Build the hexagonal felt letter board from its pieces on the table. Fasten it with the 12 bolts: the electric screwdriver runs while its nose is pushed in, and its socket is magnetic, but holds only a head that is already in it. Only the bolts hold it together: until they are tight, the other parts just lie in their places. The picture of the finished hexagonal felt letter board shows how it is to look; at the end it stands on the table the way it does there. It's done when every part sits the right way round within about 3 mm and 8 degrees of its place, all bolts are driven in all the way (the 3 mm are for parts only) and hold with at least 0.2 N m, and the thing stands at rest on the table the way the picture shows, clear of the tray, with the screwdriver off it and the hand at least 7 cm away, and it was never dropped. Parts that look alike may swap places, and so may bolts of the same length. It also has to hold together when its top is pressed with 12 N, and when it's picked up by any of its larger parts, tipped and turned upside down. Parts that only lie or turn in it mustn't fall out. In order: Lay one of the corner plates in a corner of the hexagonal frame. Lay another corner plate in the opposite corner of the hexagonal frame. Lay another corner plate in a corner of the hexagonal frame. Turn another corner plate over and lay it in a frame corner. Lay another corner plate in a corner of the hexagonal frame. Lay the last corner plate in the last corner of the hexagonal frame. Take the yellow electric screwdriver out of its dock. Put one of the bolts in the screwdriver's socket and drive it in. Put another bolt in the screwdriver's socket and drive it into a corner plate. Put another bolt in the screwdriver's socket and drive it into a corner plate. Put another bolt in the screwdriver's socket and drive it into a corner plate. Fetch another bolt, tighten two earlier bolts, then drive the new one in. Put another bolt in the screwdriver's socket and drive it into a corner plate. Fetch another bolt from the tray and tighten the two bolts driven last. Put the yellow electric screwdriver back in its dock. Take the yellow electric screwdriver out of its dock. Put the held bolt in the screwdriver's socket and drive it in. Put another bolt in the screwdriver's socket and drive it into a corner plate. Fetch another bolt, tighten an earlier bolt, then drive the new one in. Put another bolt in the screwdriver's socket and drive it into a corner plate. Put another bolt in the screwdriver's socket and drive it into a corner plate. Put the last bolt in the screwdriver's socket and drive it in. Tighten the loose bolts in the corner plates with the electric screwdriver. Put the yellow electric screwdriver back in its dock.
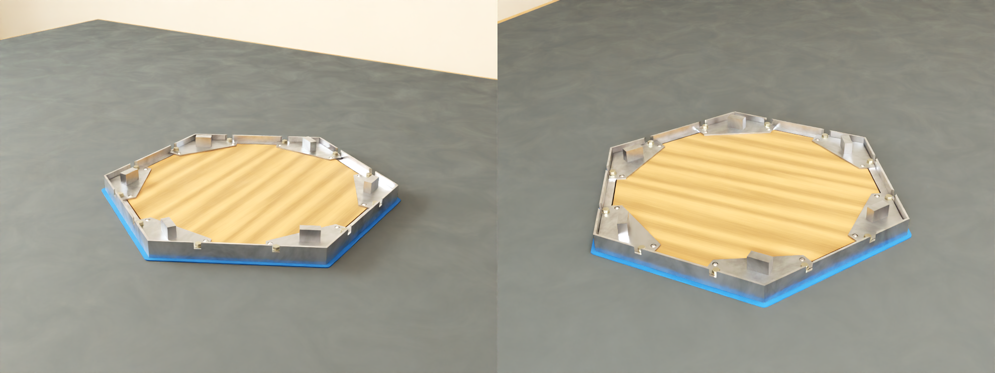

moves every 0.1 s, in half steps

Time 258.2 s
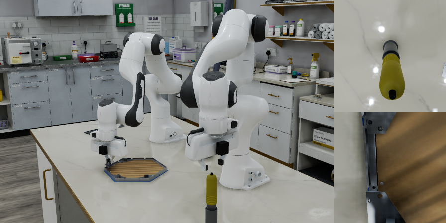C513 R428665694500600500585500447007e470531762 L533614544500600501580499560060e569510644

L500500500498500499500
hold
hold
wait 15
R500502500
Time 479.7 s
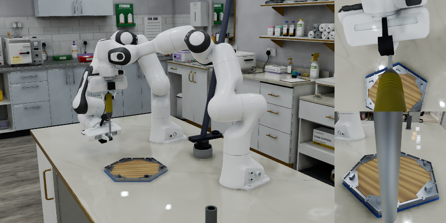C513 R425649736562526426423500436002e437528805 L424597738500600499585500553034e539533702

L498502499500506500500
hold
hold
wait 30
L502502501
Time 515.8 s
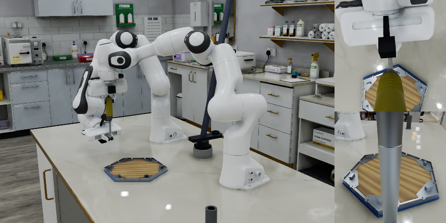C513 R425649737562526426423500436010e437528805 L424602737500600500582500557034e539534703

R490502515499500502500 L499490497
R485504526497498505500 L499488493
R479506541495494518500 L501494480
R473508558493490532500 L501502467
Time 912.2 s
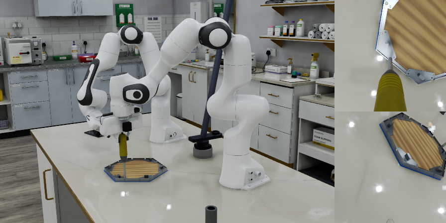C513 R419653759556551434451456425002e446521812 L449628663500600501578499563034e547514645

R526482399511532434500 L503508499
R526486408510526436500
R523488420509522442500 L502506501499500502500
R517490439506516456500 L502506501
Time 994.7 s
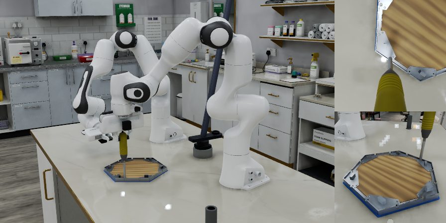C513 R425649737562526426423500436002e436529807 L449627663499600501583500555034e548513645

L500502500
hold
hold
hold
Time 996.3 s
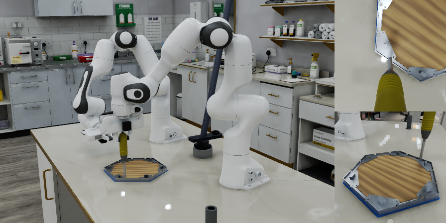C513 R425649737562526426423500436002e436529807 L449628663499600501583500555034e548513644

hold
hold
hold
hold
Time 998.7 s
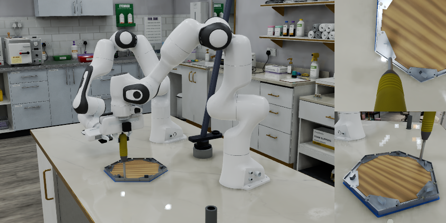C513 R425649737562526426423500436002e436529807 L449629663500600501583500555034e547514643

L502494501
L502496501
L502498501
L500498500
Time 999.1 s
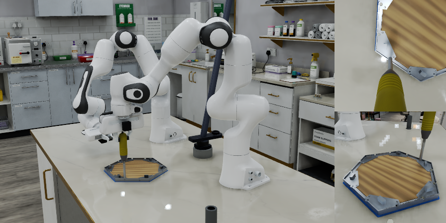C513 R425649737562526426423500436002e436529807 L449628663499600501583500555034e548514644

hold
hold
hold
hold
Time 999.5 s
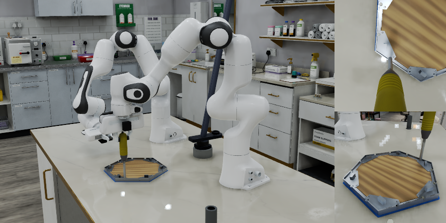C513 R425649737562526426423500436002e436529807 L449628663499600501583500555034e548514644

hold
hold
hold
hold
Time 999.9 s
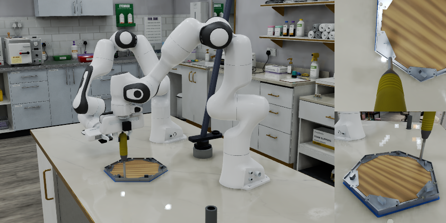C513 R425649737562526426423500436002e436529807 L449628663499600501583500555034e548514645

hold
hold
hold
hold
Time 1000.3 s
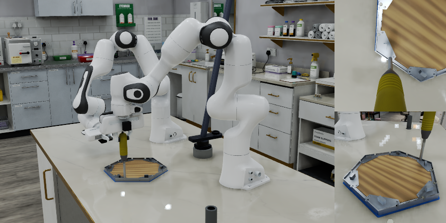C513 R425649737562526426423500436002e436529807 L449628663499600501583500555034e548514645

hold
hold
hold
hold
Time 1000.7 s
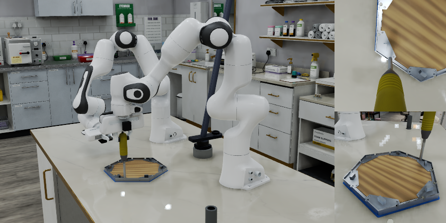C513 R425649737562526426423500436002e436529807 L449628663499600501583500555034e548514645

hold
hold
hold
hold
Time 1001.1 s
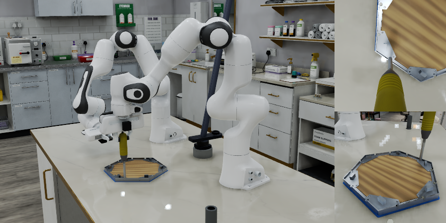C513 R425649737562526426423500436002e436529807 L449628663499600501583500555034e548514645

hold
hold
L500500500
L500504500
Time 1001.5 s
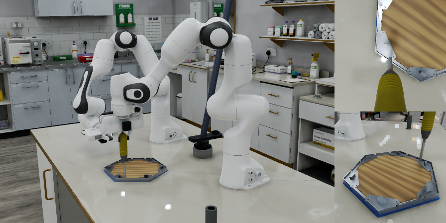C513 R425649737562526426423500436002e436529807 L449628663499600501583500555034e548514644

L500508500
L500512500
L500508500
L500498500
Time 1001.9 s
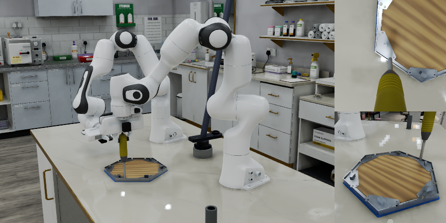C513 R425649737562526426423500436002e436529807 L449629663500600501583500555034e547514643

L502494501
L502496501
hold
hold
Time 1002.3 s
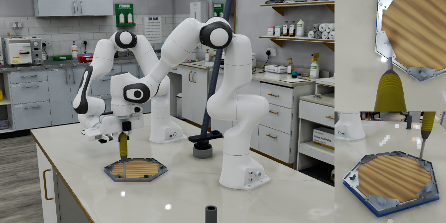C513 R425649737562526426423500436002e436529807 L449628663499600501583500555034e548514645

hold
hold
hold
hold
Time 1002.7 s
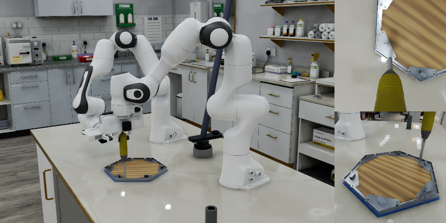C513 R425649737562526426423500436002e436529807 L449628663499600501583500555034e548514645

hold
hold
hold
hold
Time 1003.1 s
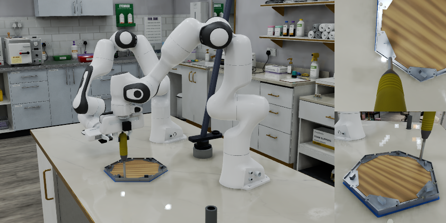C513 R425649737562526426423500436002e436529807 L449628663499600501583500555034e548514645

hold
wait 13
L500502500
L500506500
L500510500
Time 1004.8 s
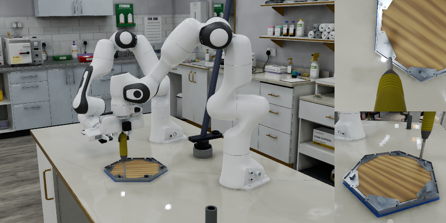C513 R425649737562526426423500436002e436529807 L449628663499600501583500555034e547514644

L500510500
L500502500
L502496501
L502496501
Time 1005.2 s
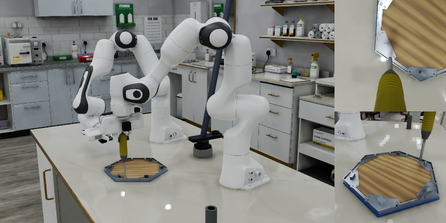C513 R425649737562526426423500436002e436529807 L449628663500600501583500555034e547514644

L500498500
hold
hold
hold
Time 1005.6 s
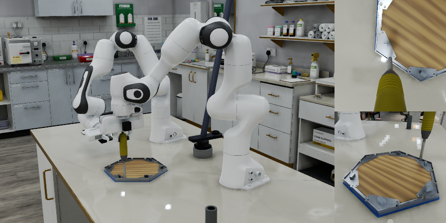C513 R425649737562526426423500436002e436529807 L449628663499600501583500555034e548514645

hold
L500500500502500501500
hold
L500500500
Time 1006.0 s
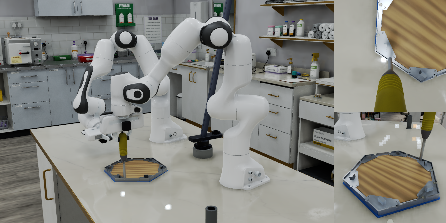C513 R425649737562526426423500436002e436529807 L449628663499600502583500555034e548513645

hold
L500500500500500500500
hold
hold
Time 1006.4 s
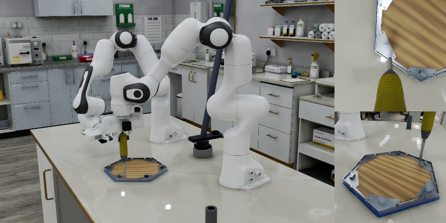C513 R425649737562526426423500436002e436529807 L449628663499600501583500555034e548514645

hold
hold
L500498500
L500496500
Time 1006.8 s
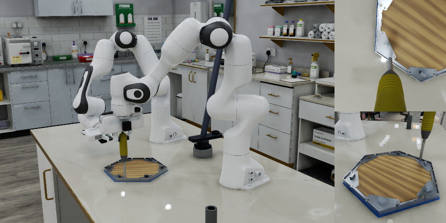C513 R425649737562526426423500436002e436529807 L449628663499600501583500555034e548513645

L500490500
L497480501e509496504
L496474503
L499474502
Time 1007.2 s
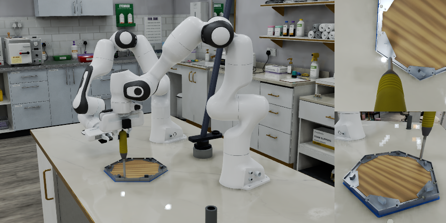C513 R425649737562526426423500436002e436529807 L449624663499600501583500555034e550513646

L499474502
L497478501
L499486502
L500494500
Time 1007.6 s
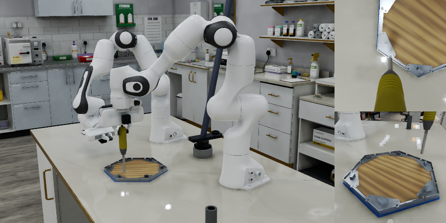C513 R425649737562526426423500436002e436529807 L449620663499600501583500555034e552513643

hold
L500498500
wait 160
L499498502
L497496510
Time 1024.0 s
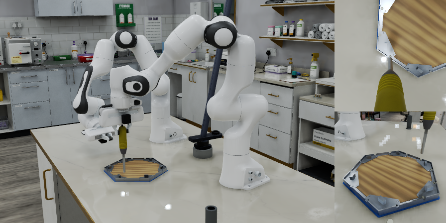C513 R425649737562526426423500436002e436529807 L449620663499600501583500555034e552513642

L493492523
L486484542500502500500
L480478557498504499500
L479474563499504502500e489500544
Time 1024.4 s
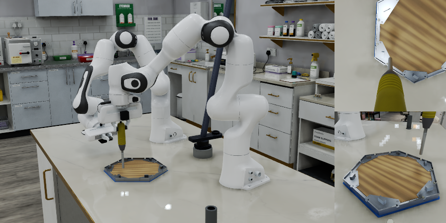C513 R425649737562526426423500436002e436529807 L446617672500600501584499554034e550512649

L478476565499504502500e481506497
L477478564499504502500
L476476575500506500500
L472470587502506501500
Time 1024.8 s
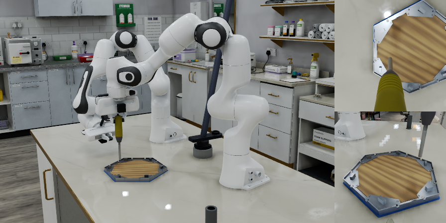C513 R425649737562526426423500436002e436528807 L441612687499600501586501551034e545514647

L470470590502506501500
L471468593502506501500
L471468593500506500500
L472468591500506500500
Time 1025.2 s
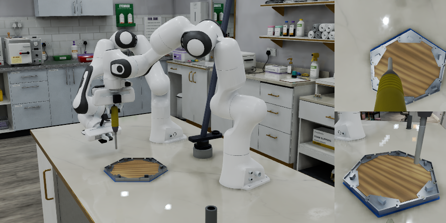C513 R425649737562526426423500436002e436528807 L435606707499600501588500548034e533519645

L472468591502506501500
L470468590501506503500
L471472588
L474476583502504501500
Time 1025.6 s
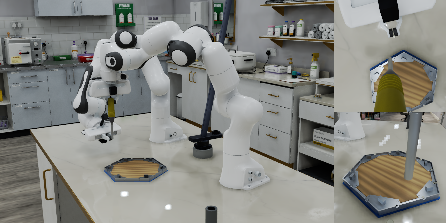C513 R425649737562526426423500436002e436528807 L428600726499600501589501545034e521527651

L478484567502504501500
L483492547499504502500
L493500528
L498504513
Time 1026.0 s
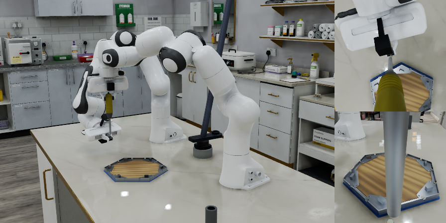C513 R425649737562526426423500436002e436529807 L425598737499600501590501543034e514532657

L498502504502500501500
hold
R500498500
hold
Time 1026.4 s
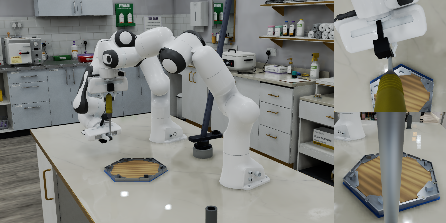C513 R425649737562526426423500436002e436528807 L424599738498600502590501543034e514532657

hold
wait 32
L503500499
L504502497
L504504497
